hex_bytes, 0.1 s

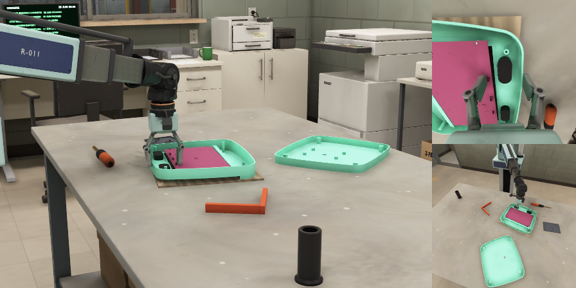R -143 432 1612, 0 100 0, -97 0 -23, 69. Base. Camera 473, 0 23 97, 100 1 0

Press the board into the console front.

800800800800800800B38800800800
